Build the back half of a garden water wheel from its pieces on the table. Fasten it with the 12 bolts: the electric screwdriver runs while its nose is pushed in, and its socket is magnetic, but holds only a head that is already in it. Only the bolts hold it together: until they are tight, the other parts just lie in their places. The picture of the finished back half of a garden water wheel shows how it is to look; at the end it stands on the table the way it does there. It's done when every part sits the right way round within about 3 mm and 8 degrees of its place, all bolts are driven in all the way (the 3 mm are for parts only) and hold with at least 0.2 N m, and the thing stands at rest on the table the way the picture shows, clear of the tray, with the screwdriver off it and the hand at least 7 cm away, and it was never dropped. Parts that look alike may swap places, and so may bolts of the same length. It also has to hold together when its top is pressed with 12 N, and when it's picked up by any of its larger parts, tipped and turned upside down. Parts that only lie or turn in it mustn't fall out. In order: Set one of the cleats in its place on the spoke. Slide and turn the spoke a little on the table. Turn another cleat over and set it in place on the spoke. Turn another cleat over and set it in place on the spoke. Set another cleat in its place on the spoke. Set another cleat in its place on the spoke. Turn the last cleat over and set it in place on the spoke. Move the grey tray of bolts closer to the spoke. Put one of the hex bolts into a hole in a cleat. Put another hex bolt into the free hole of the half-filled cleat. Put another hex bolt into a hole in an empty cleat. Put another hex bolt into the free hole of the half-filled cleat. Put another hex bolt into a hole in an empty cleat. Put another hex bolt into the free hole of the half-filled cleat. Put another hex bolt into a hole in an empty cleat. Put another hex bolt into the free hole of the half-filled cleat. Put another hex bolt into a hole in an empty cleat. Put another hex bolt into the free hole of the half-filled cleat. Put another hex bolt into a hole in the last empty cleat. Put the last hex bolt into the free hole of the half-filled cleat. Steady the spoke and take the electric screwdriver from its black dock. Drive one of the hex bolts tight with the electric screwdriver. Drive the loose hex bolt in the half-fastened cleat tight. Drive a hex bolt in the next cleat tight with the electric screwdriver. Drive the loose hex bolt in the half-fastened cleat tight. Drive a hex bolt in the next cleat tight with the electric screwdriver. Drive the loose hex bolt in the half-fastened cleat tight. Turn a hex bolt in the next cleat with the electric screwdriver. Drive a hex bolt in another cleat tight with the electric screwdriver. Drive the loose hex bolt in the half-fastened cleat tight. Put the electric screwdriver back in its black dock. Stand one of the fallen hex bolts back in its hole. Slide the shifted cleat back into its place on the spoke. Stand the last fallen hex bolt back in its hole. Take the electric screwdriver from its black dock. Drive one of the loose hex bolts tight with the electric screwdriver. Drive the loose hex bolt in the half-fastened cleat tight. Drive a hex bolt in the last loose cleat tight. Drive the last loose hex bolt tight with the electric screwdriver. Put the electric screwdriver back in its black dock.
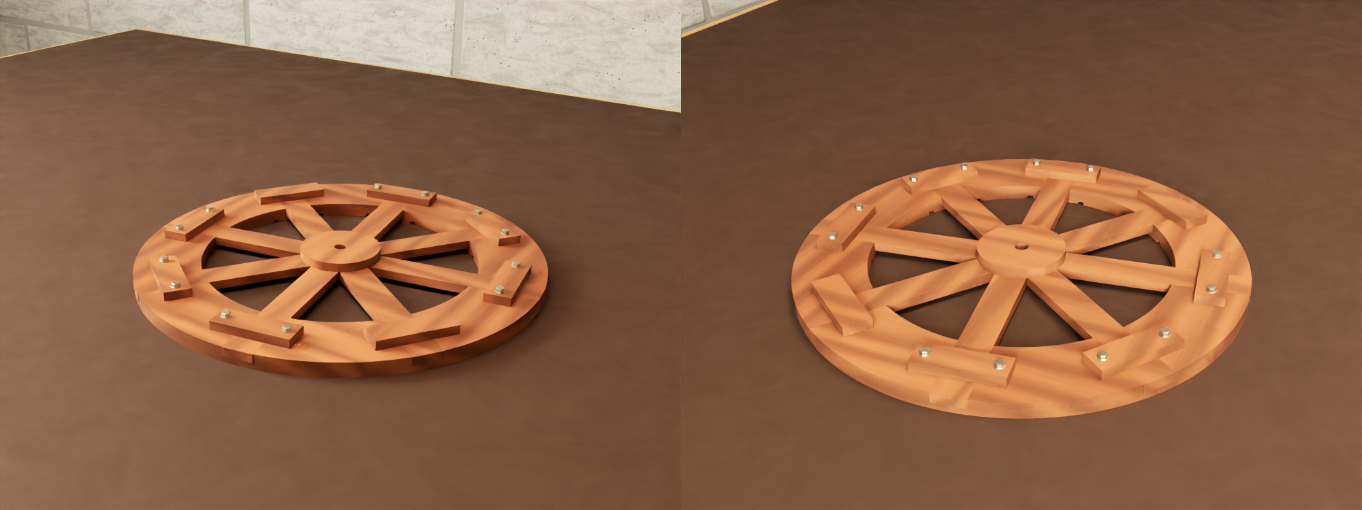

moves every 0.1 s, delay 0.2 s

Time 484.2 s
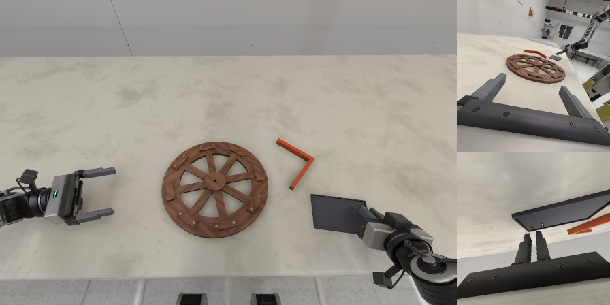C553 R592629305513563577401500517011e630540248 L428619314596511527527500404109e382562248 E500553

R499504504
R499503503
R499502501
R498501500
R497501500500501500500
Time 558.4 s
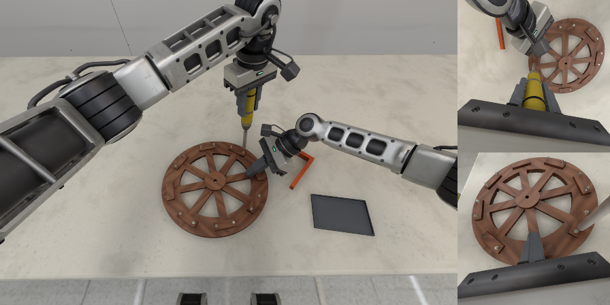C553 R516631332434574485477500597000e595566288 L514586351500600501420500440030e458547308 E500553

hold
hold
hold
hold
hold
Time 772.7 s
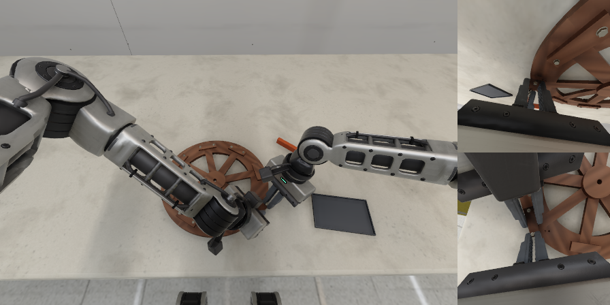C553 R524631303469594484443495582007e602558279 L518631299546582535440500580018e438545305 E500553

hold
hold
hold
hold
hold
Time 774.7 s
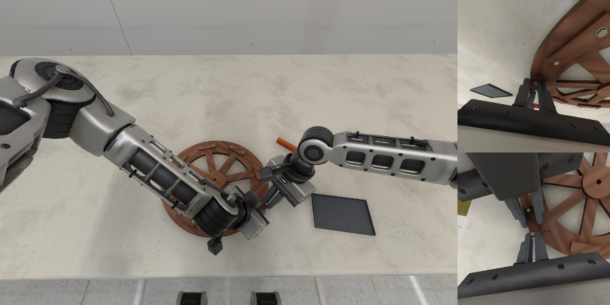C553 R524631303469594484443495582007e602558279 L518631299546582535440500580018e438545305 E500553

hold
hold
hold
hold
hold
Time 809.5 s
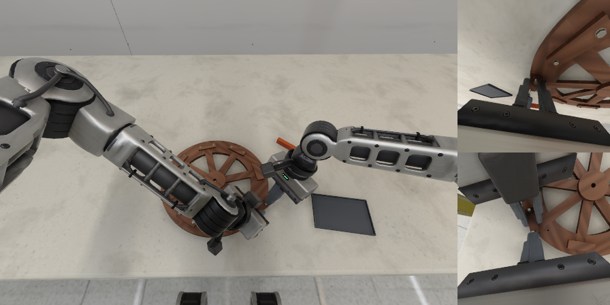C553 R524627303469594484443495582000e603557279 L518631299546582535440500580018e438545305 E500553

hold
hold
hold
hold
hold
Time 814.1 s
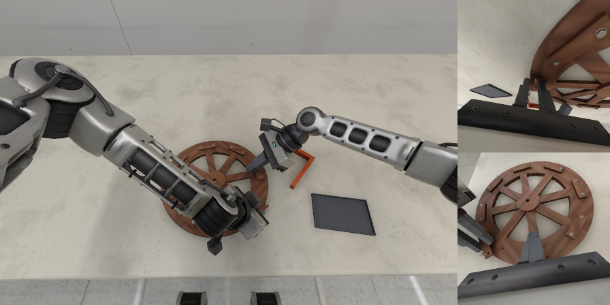C553 R512628327435574485477500597000e592566282 L518631299546582535440500580018e438545305 E500553

hold
hold
hold
hold
hold
hold
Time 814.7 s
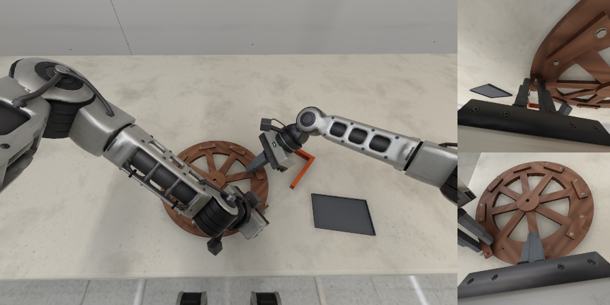C553 R512628327435574485477500597000e592566282 L518631299546582535440500580018e438545305 E500553

hold
hold
hold
hold
hold
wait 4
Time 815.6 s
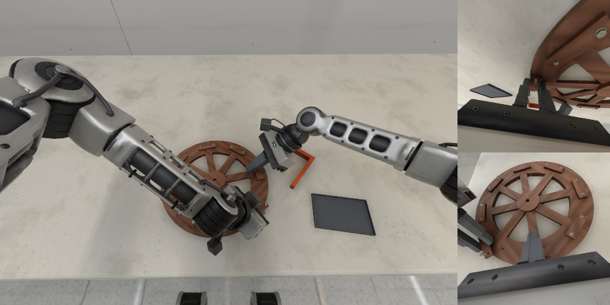C553 R512628327435574485477500597000e592566282 L518631299546582535440500580018e438545305 E500553

hold
hold
hold
hold
hold
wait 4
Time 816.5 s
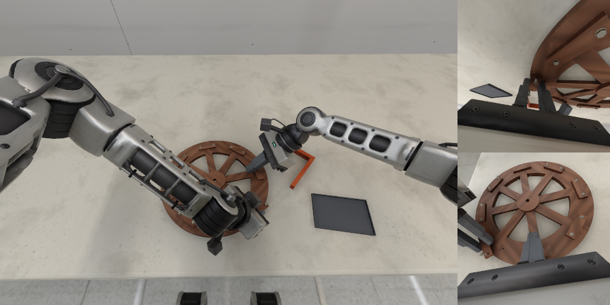C553 R512628327435574485477500597000e592566282 L518631299546582535440500580018e438545305 E500553

hold
hold
hold
hold
hold
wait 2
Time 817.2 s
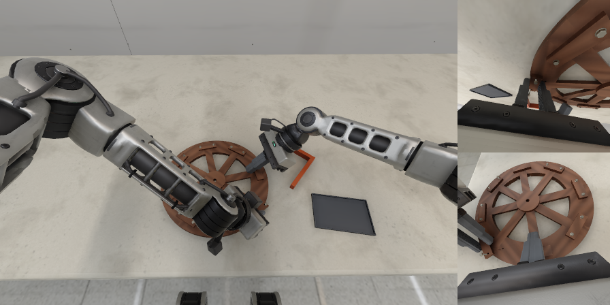C553 R512628327435574485477500597000e592566282 L518631299546582535440500580018e438545305 E500553

hold
hold
hold
hold
hold
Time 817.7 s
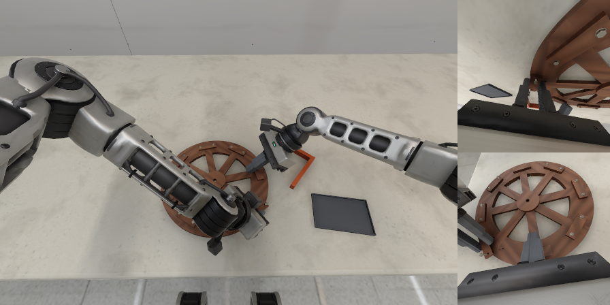C553 R512628327435574485477500597000e592566282 L518631299546582535440500580018e438545305 E500553

hold
hold
hold
hold
hold
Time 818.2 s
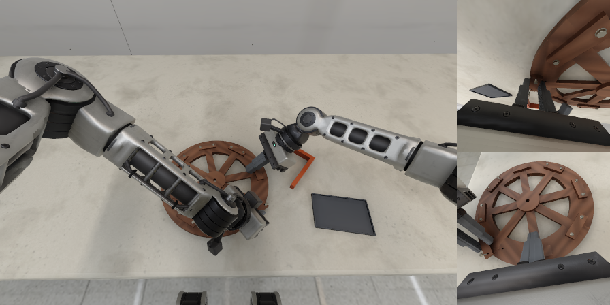C553 R512628327435574485477500597000e592566282 L518631299546582535440500580018e438545305 E500553

hold
hold
hold
hold
hold
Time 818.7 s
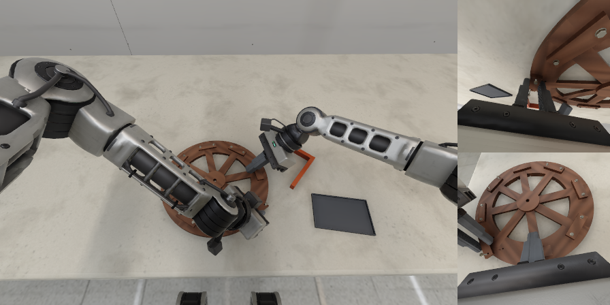C553 R512628327435574485477500597000e592566282 L518631299546582535440500580018e438545305 E500553

hold
hold
hold
hold
hold
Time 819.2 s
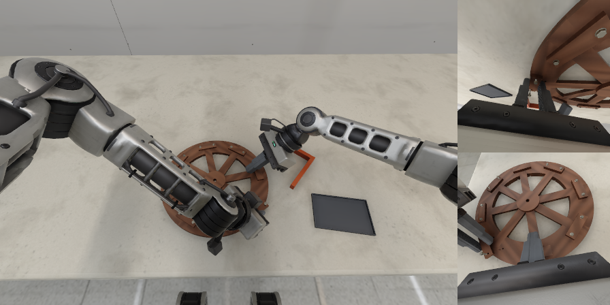C553 R512628327435574485477500597000e592566282 L518631299546582535440500580018e438545305 E500553

hold
hold
hold
hold
hold
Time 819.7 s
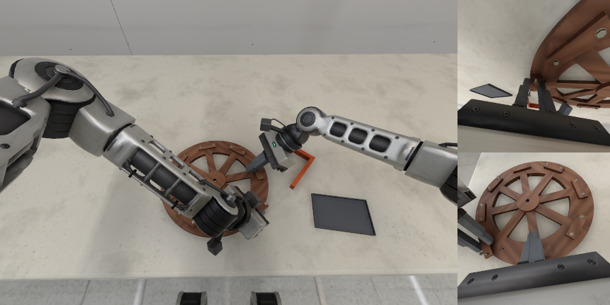C553 R512628327435574485477500597000e592566282 L518631299546582535440500580018e438545305 E500553

hold
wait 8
L500500500500500500514
L500500500500500500507
hold
hold
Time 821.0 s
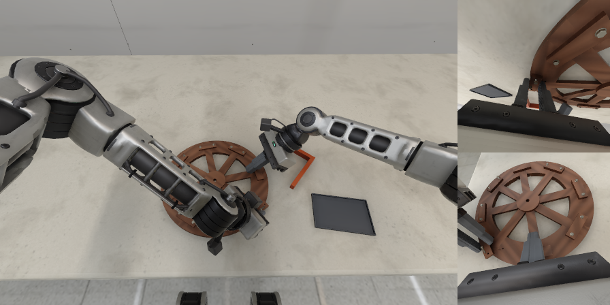C553 R512628327435574485477500597000e592566282 L518631299546582535440500580031e438545305 E500553

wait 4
L501500500
L501499501
hold
hold
L499500500
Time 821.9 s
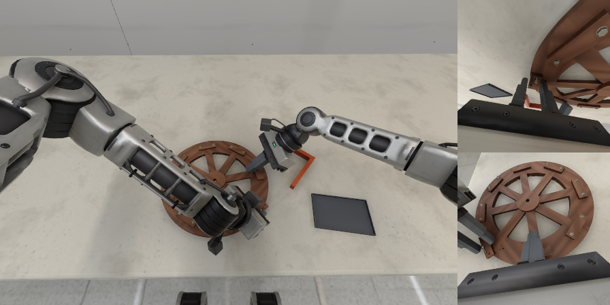C553 R512628327435574485477500597000e592566282 L518631299546582535440500580025e438545305 E500553

hold
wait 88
L501501500
hold
L502500501
hold
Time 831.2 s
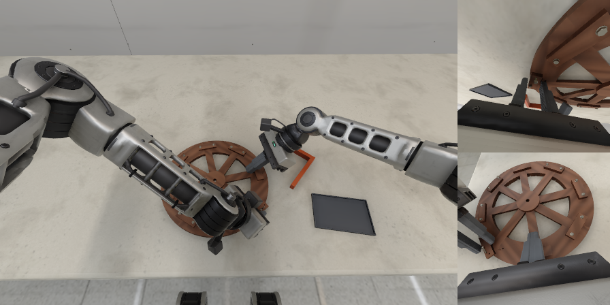C553 R512628327435574485477500597000e592566282 L518631299546582535440500580025e438545305 E500553

L501499501
hold
L500499500500500500484
hold
hold
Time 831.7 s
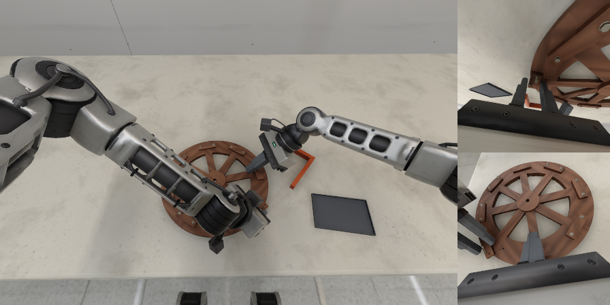C553 R512628327435574485477500597000e592566282 L519631300546582535440500580018e439545305 E500553

hold
hold
hold
hold
hold
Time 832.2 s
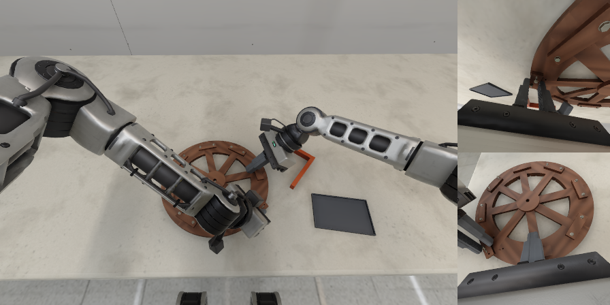C553 R512628327435574485477500597000e592566282 L519631300546582535440500580018e439545305 E500553

hold
hold
hold
hold
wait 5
L500499500
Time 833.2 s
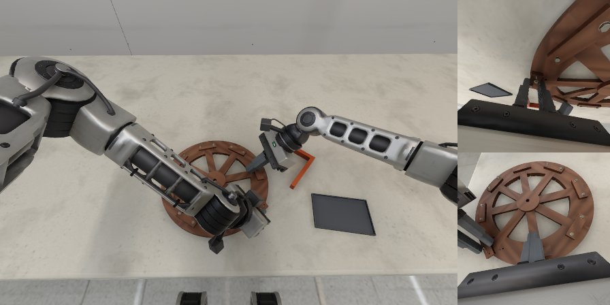C553 R512628327435574485477500597000e592566282 L519631300546582535440500580018e439545305 E500553

L500498500
L500497500
L499497500
L499497500500499500500
L499497501500497500500
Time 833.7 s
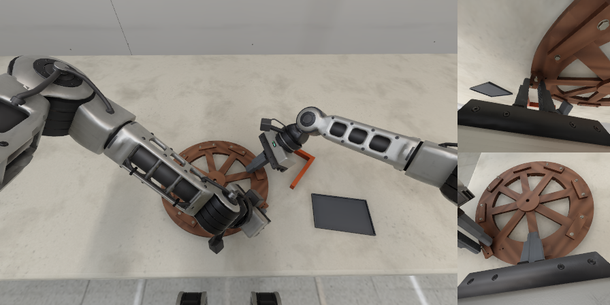C553 R512628327435574485477500597000e592566282 L518630300546582535440500580018e438544305 E500553

L499497502500495500500
L498498504500493500500
L498499505500492500500
L498500505500490501500
L499500505500490501500e506503500
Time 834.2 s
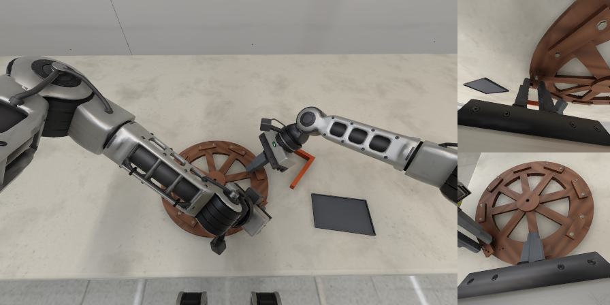C553 R512628327435574485477500597000e592566282 L517628302541582540430500572018e438545305 E500553

L500500505500490500500
L499500505500490499500
L498500505500490499500
L498500505501492500500
L499500503501494500500
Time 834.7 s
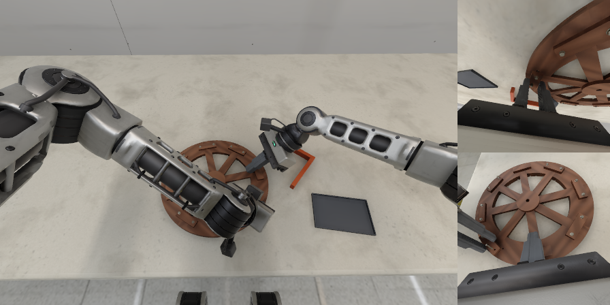C553 R512628327435574485477500597000e592566282 L517628305533582547418500557018e440548304 E500553

L500500502500496500500
L500500501500498500500
hold
L500500500
hold
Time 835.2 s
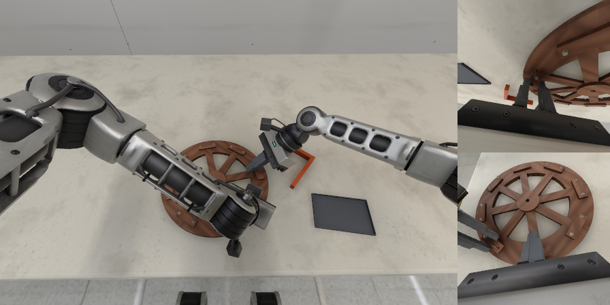C553 R512628327435574485477500597000e592566282 L517628305530582549415500553018e441550303 E500553

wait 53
L500501500
hold
L500502500
hold
hold
L500501500
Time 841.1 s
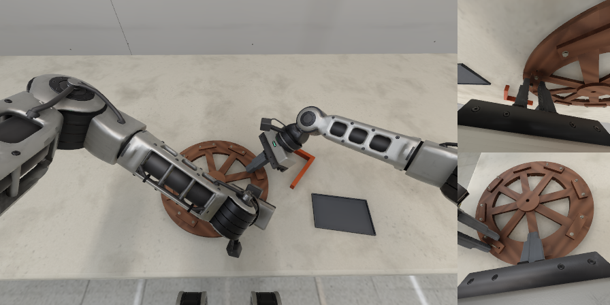C553 R512628327435574485477500597000e592566282 L517629305530582549415500553018e441550303 E500553

hold
L500502500e503498500
hold
hold
hold
L500500500
